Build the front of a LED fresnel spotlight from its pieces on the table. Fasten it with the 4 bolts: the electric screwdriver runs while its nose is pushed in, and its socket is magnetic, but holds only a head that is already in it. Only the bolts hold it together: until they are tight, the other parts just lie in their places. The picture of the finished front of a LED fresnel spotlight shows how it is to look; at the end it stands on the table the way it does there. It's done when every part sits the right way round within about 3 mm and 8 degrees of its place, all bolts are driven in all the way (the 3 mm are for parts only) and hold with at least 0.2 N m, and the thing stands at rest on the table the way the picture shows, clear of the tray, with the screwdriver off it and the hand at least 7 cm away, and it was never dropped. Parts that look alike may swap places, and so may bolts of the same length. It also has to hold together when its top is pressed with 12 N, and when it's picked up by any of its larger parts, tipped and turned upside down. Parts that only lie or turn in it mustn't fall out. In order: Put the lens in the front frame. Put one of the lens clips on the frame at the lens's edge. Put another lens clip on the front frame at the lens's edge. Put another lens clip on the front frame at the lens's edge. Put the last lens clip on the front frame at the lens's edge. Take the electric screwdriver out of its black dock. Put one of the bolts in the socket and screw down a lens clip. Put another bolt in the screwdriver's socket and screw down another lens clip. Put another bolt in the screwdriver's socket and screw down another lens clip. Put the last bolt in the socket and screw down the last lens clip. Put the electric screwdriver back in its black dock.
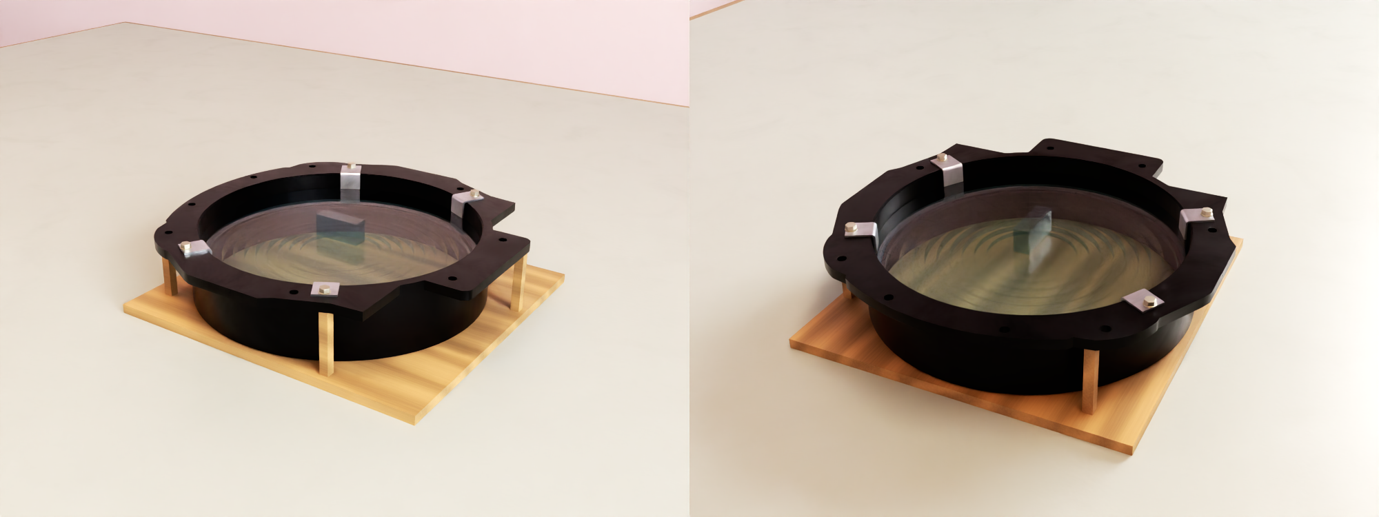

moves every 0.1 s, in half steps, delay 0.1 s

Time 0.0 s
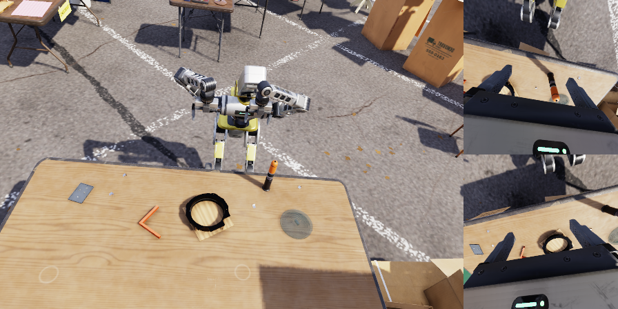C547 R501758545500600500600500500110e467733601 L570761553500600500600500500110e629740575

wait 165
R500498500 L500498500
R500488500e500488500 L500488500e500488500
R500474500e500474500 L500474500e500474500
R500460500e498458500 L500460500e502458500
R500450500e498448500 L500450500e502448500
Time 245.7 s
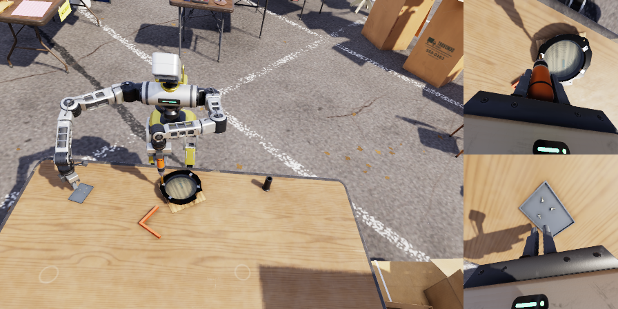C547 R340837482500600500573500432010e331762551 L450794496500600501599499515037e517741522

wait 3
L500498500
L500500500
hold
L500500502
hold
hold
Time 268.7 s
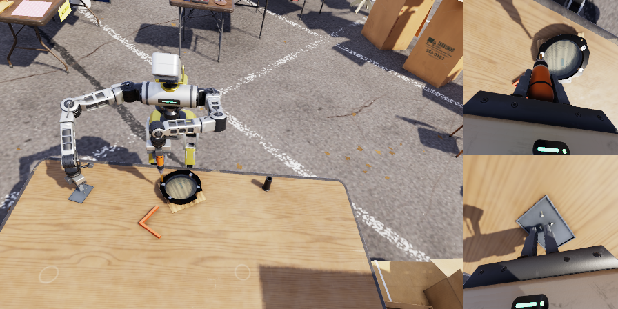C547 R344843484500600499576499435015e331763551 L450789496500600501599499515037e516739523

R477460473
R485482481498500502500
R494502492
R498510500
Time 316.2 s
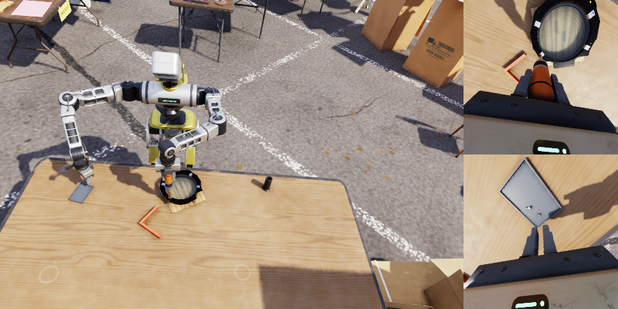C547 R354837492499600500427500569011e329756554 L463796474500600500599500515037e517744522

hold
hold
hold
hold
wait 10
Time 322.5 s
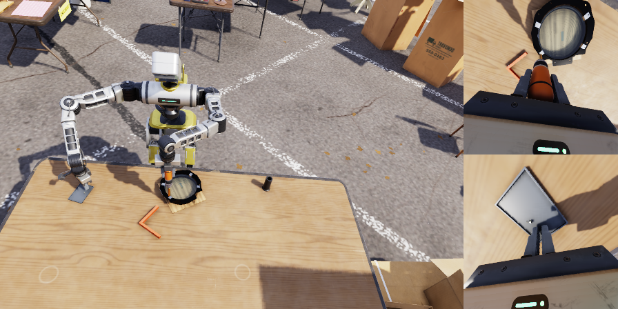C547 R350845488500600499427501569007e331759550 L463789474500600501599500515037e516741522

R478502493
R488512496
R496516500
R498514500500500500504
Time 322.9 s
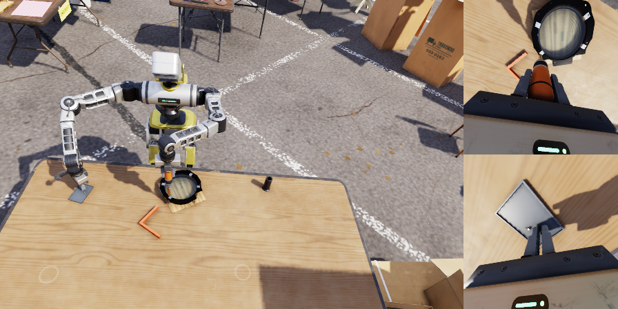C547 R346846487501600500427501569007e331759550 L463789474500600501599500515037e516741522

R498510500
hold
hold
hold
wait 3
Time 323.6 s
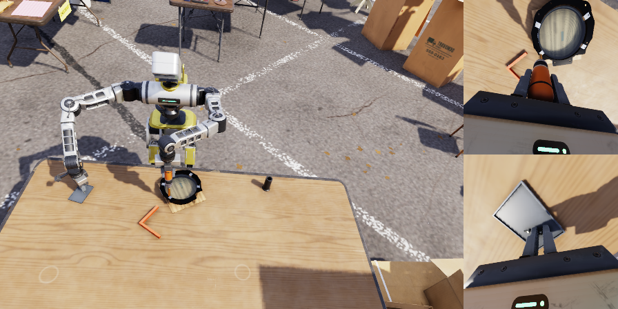C547 R346848487501600500427501569011e332760550 L463789474500600501599500515037e516741522

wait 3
R500490502
R502480502
R510462510
R517448521502500498500
R523448527504500496500
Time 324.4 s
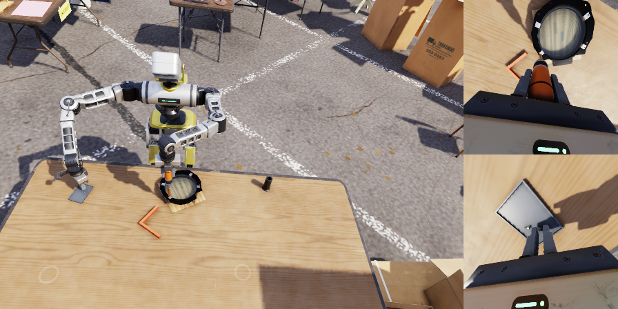C547 R347844488501600500427501569011e330759552 L463789474500600501599500515037e516741522

R523462525504500496500
R515486517
R506506506
R502512502
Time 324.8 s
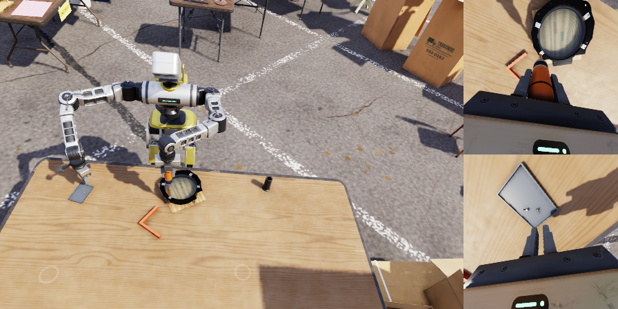C547 R351836492503600501427501569011e328756556 L463789474500600501599500515037e516741522

hold
hold
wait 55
R498502500
R496510496
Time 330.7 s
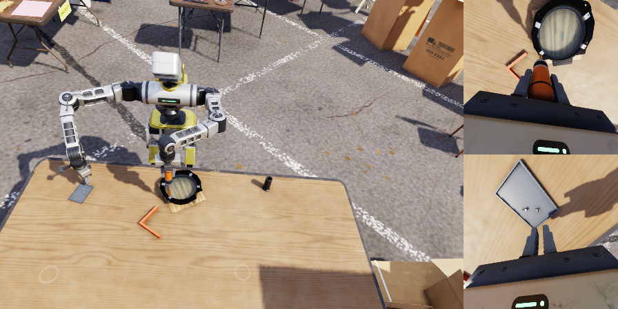C547 R352837493503600502427501569011e328757556 L463789474500600501599500515037e516741522

R492520490500502500500
R489530484500506500500e511502478
R487534483500506500500
R491530488500504500500
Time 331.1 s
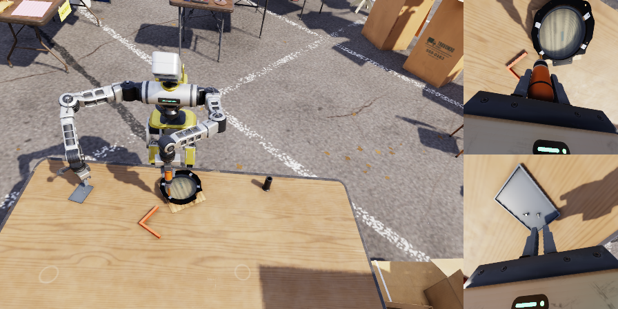C547 R350841491503600502429501570011e330758553 L463789474500600501599500515037e516741522

R494524496
R498518498
R500514500
R500508500
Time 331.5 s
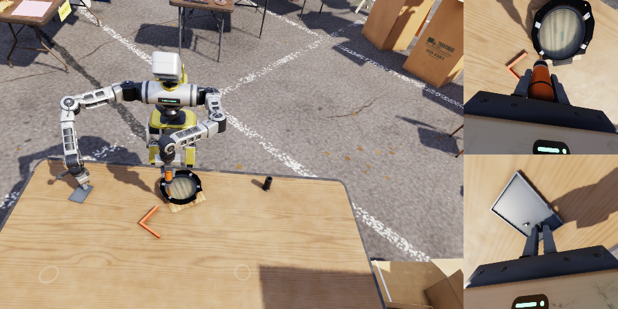C547 R349847489503600502430500572011e331759550 L463789474500600501599500515037e516741522

hold
hold
hold
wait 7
R500500500500502500497
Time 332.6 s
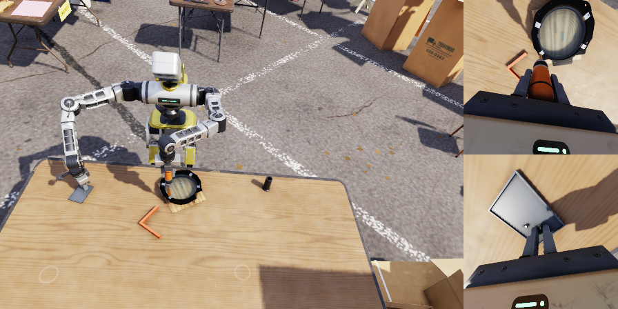C547 R349848489503600502430501572011e331760550 L463789474500600501599500515037e516741522

hold
R500500500500500500497
hold
hold
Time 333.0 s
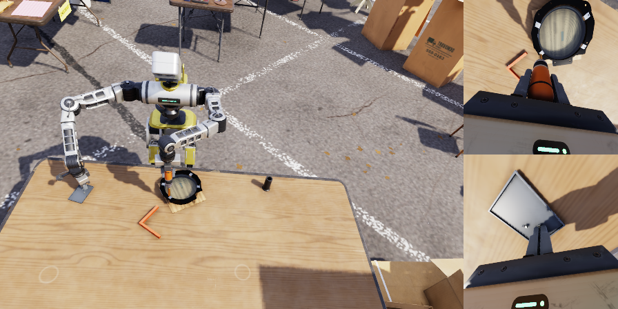C547 R349848489503600502431501572002e331760550 L463789474500600501599500515037e516741522

hold
hold
R500500500500500500508
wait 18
R500500502500500500490
R500492502 L502492506
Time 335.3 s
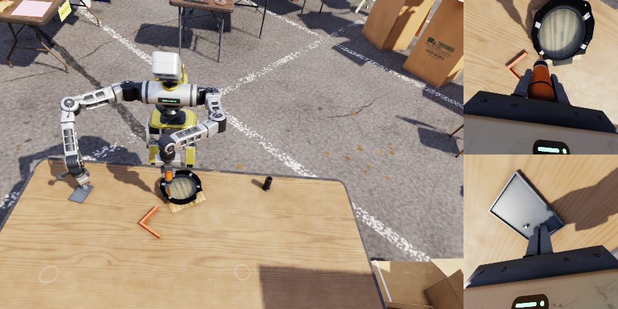C547 R349848489503600502431501572002e331760550 L463789474500600501599500515037e516741522

R500480500 L503482514500504500500
R510464498498488500500 L505466530500508500500
R522452497498468502500 L508450548500514500500
R538458498494442506500 L510442556500516500500
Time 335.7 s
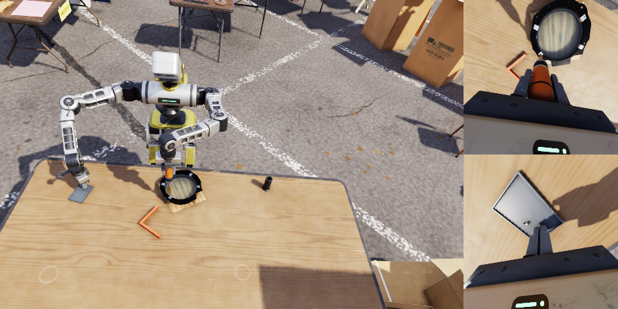C547 R349844489503600502428501570002e331758551 L463786477500600501599500512037e518739523

R554476496490420506500 L510446554500514500500
R562490497488408504500 L506468538500510498500
R564494495488404502500e506492490 L503496518
R566494495488404500500 L502510504502502500500
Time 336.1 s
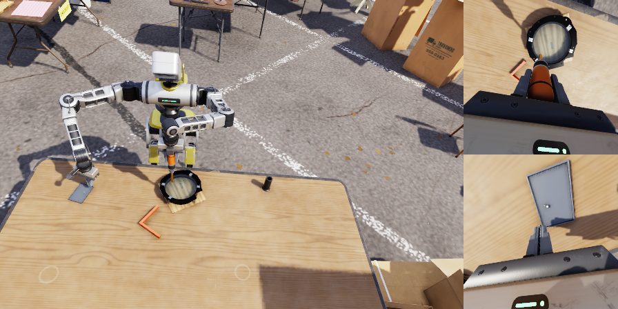C547 R360838488500600496403501523002e331757551 L465776488500600500600500502037e525734526

R568494495486404497500
R568496497486404495500
R568494499488404494500 L498496500
R570494501490404492500
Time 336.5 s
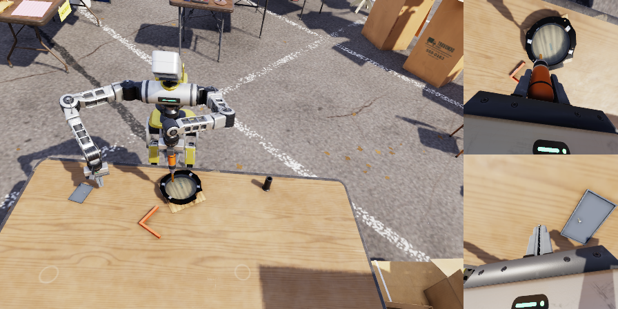C547 R374837487507599488411500454002e332756549 L465778488500600501600500501037e526734526

R572494501492402490500e515500479
R572494501493404488500
R574492501495404484500
R584494505497406478500
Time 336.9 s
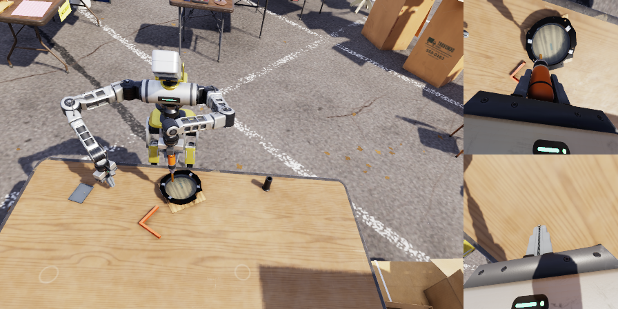C547 R387836487519598491455500411002e335757545 L465777488500600501600500501037e526734526

R598490506499412472500
R608488506503424466500
R616486505510440460500
R620484505514458457500e564538451
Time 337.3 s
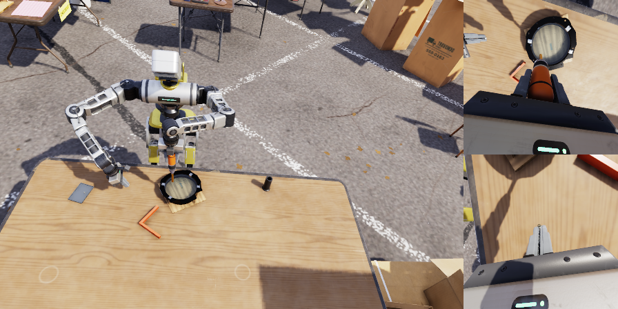C547 R409833488540591511524501403002e343762536 L465778488500600501600500501037e526734526

R620484505518474453500
R620480505520486453500
R620478503522494453500
R618478501524500453500
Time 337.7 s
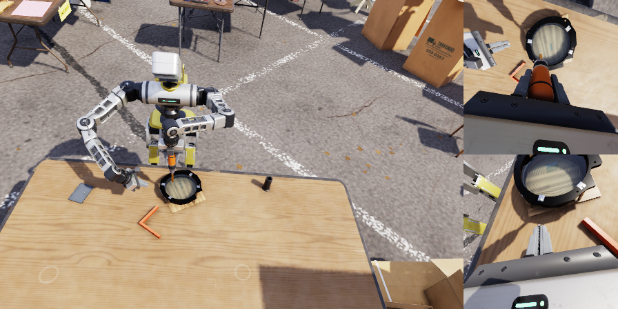C547 R434830489563571533546500411002e358771526 L465778488500600501600500501037e525735526

R614480501524502453500
R600484500520502459500
R580490501517500467500
R552500500511500478500
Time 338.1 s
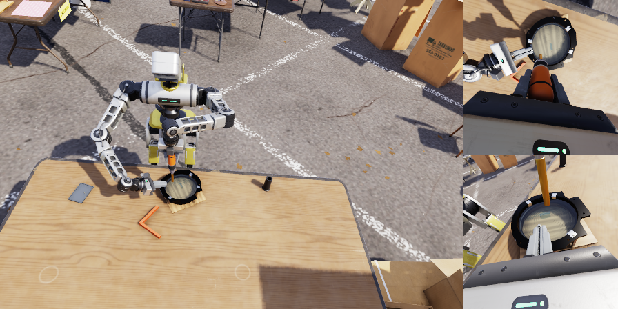C547 R456826489580544542546500411002e374784523 L465778488500600501600500501037e525735526

R524512501
R504514502
R500508502500500500500
hold
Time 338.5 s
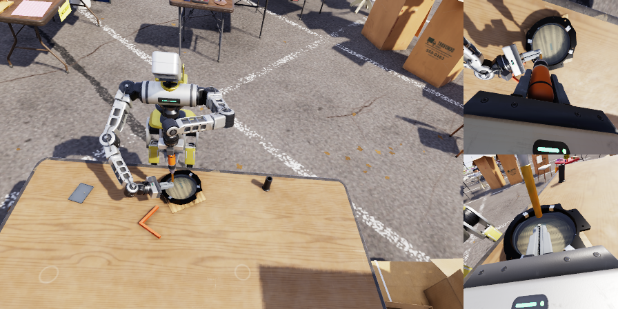C547 R465827489585530544546500411002e382788523 L465778488500600501600500501037e525735526

hold
hold
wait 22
L500504502
L500512506
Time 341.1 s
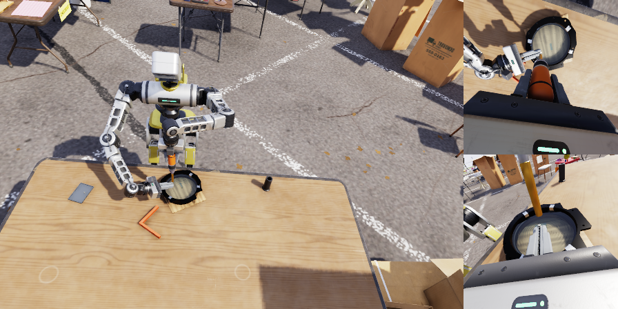C547 R465827489585530544546500411002e382788523 L465778488500600501600500501037e525735526

L500518508
L500518506
L500514504
R500498500 L500510502
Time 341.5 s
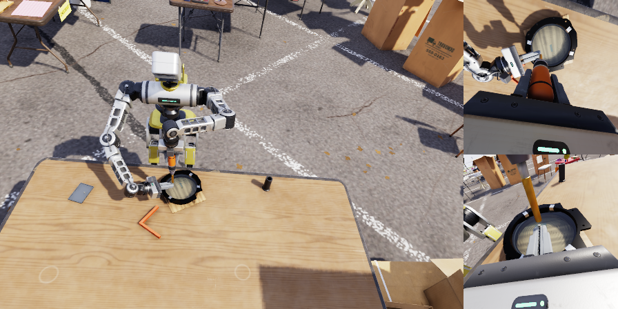C547 R465827489585530544546500411002e382788523 L465781489500600501600500501037e526736526

L500506502
L500506502
hold
hold
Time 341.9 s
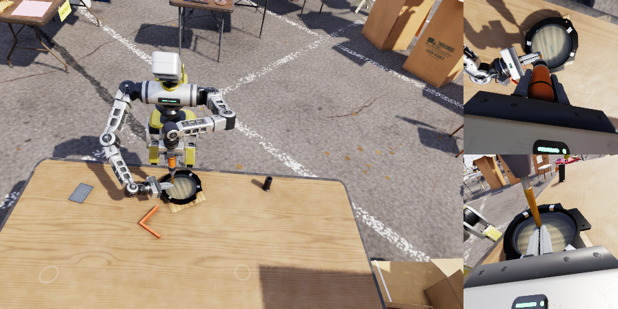C547 R465827489584530544546500411002e382788523 L465783490500600501600500501037e527738525

hold
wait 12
L500500500500494500500
L500500500500480500500
L500498500500468500500
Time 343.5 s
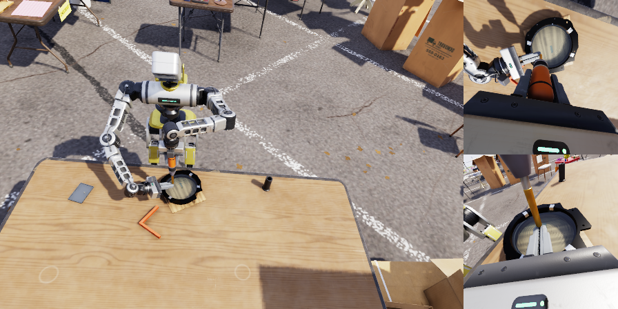C547 R465828489584531544546500411002e382788523 L465784490500600501600500504037e527738525

L500498500500464500500
L500498502500464500500
L500500502500464500500
R498500500 L500498502500466500500e498488504
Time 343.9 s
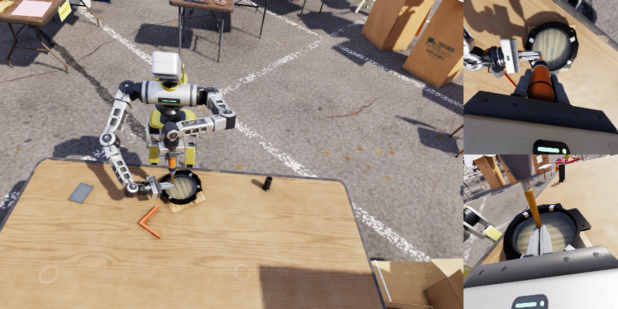C547 R465827489584530544546500411002e382788523 L465784490500600500595500530037e527737526

Re498496498 L500498500500466500500
L498496500500464498500
L500496500500464498500
L500498502500464498500
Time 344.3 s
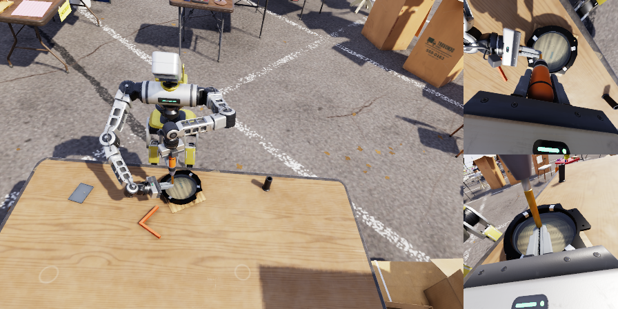C547 R465827489585530544546500411002e382788523 L465784490500600500584500554037e527735526

L502498500500464500500
L500498500500466500500
L500496500500466498500
L500496500500464498500
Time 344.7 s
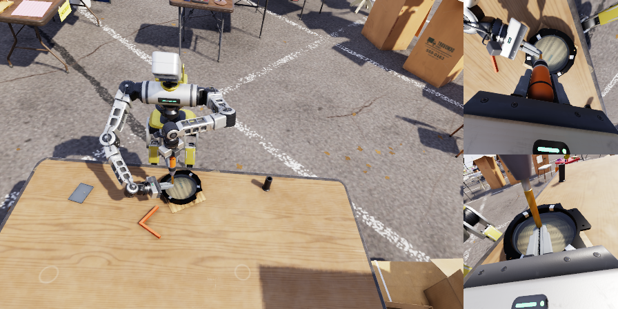C547 R465827489584530544546500411002e382788523 L465784490500600500568500573037e527734526

L500498500500464498500
L502498500500478500500
L500498500500504498500
L500498500500526498500
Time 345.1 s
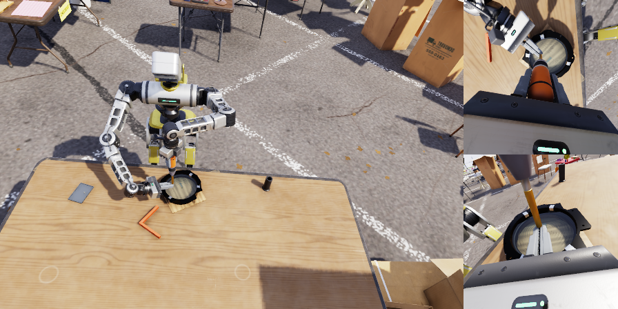C547 R465827489585530544546500411002e382788523 L465784489500600500552500585037e527734526

L500498502500534498500
L502498502500528500500
L502500500
hold
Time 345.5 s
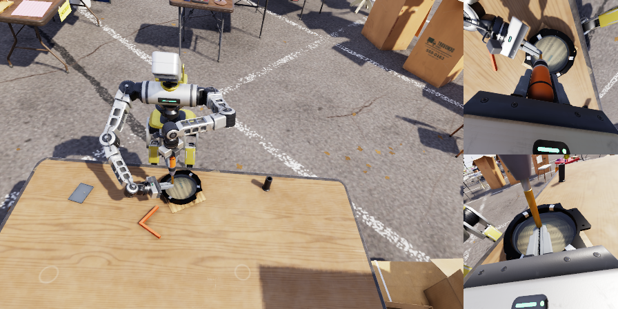C547 R465827489585530544546500411002e382788523 L465784490500600500568500573037e527735526

hold
L500498502500500498500
L500494502
L500492500
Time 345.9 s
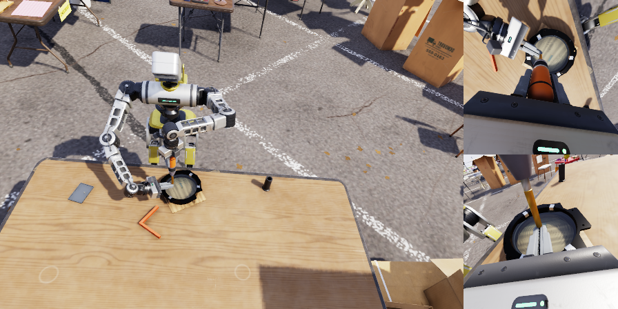C547 R465827489585530544546500411002e382788523 L465784490500600500569500573037e527735526

hold
hold
R500502500500500500500
hold
hold
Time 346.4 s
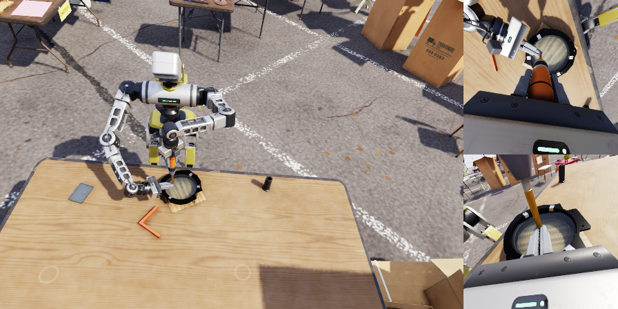C547 R465827489585530544546500411002e382788523 L465784489500600500569500573037e526735526

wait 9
R500502502500500502514
R500502502500500502507
R500502500
hold
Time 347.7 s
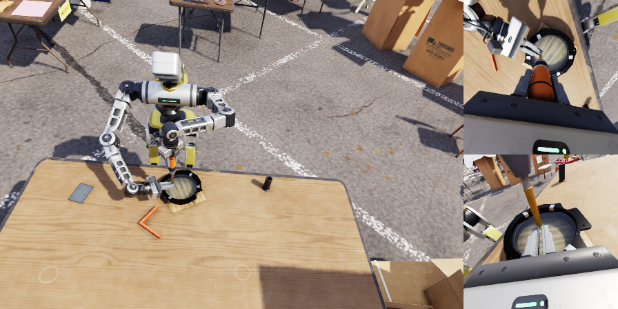C547 R465827489585530544546500411007e382788523 L465783489500600501569499573037e526734526

hold
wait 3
R496498500 L500492502
R490496496 L500480502
R484494491500500500503 L500472502
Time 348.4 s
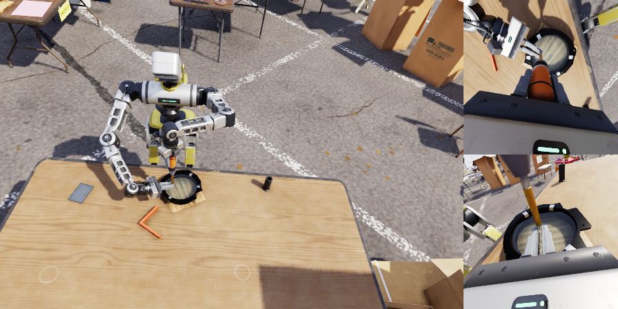C547 R465827489584530544546500411007e382788523 L465783490500600501569499573037e526734526

R478492489 L500472500
R478492489 L500478500
R484494491
R490498496
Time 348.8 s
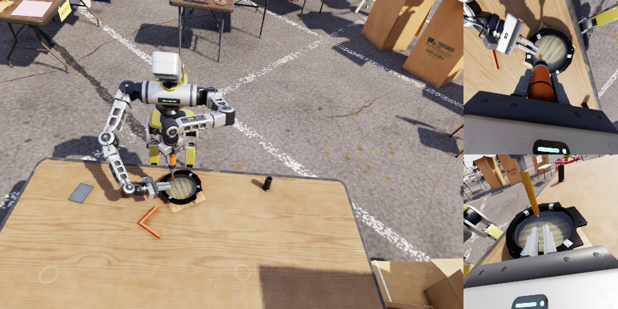C547 R461826487584530544546500411010e381787523 L465778490500600501569499573037e526732527

hold
hold
hold
hold
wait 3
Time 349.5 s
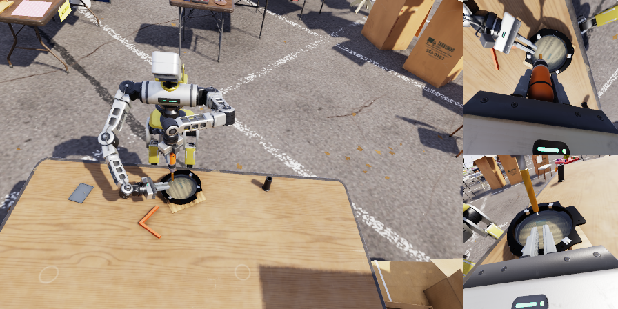C547 R460826487584530544546500411010e380787523 L465778490500600501569499573037e526732527

hold
hold
hold
hold
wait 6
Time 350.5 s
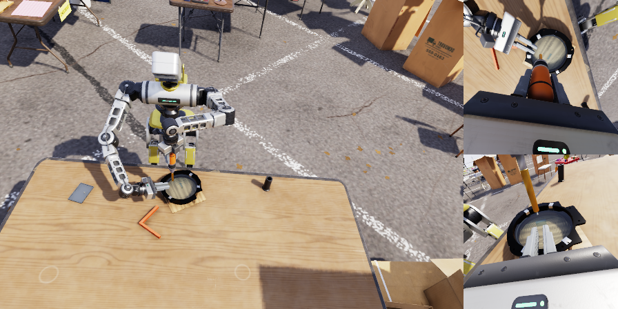C547 R460826487584530544546500411010e380787523 L465778490500600501569499573037e526732527

hold
hold
hold
hold
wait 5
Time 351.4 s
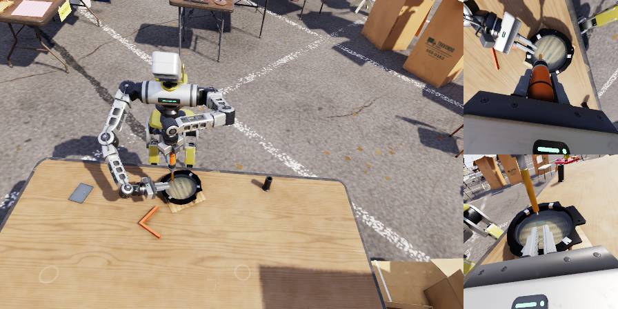C547 R460826487584530544546500411010e380787523 L465778490500600501569499573037e526732527

hold
hold
hold
hold
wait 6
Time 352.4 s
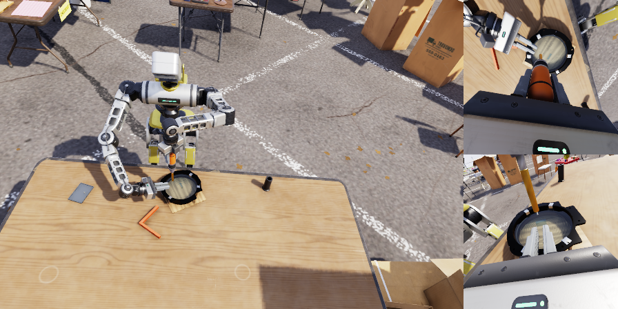C547 R460826487584530544546500411010e380787523 L465778490500600501569499573037e526732527

hold
hold
hold
hold
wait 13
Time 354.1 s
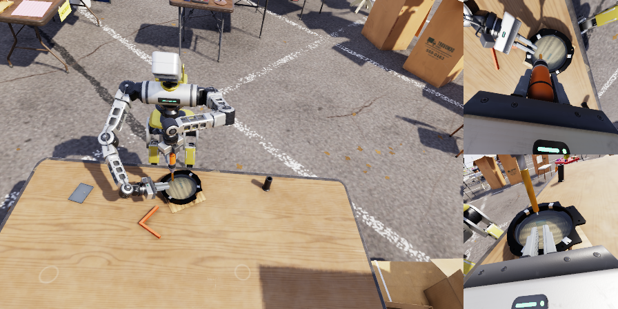C547 R460826487584530544546500411010e380787523 L465778490500600501569499573037e526732527

R494496498 L504498504
R484494491 L512500510
R463490484498500502500 L523506523
R439488477494500510500 L536512538
R415494478487500523500 L550518550
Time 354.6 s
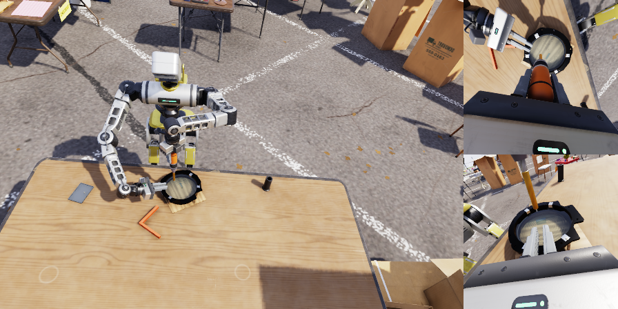C547 R456825485584531544546500411010e379786523 L467779492500600500569500573037e529732528

R396508488480500539500 L560522561
R384516493474500549500e413436512 L563524565e576508541
R378518495472500555500 L563524565
R378518493472506557500 L556520556
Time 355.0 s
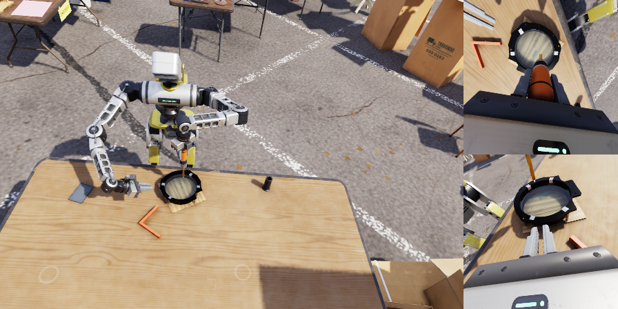C547 R438825482576552539546500411010e365776524 L477783502500600500569500573037e544735534

R378516491474518555500 L546516546
R380514489480536551500 L533510533
R388512487488556548500 L521506521
R408510488494574538500 L512502510
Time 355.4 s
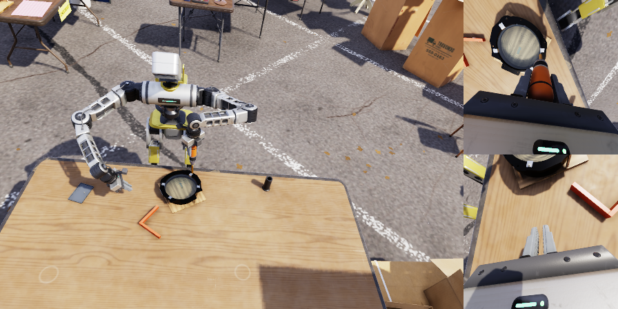C547 R409829480548586517533500406010e348764531 L489788514500600500569500573037e555737542

R432506489499588526500
R448504492501596516500e469472533
R456502494502598510500
R460502496504598506500
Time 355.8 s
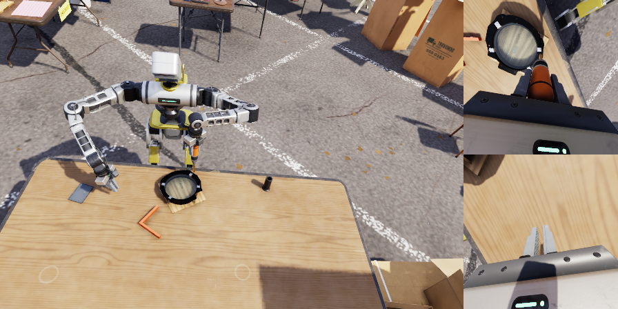C547 R393831478530595491473500404010e339757540 L491789515500600501569499573037e557738543

R460504496506600506500
R460502498508600504500
R460502498508600504500e502488500
R460504500508600502500 Le500504504
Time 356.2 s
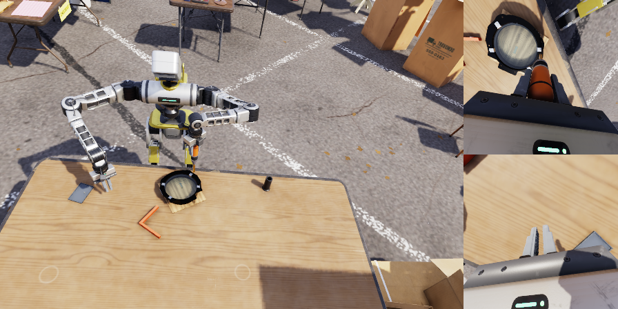C547 R385831477514597479416500445010e336754543 L491789515500600501569499573037e557737543

R460502500508598502500 L500498500
R460500502508598500500
R462504502508600498500
R462504502508600496500
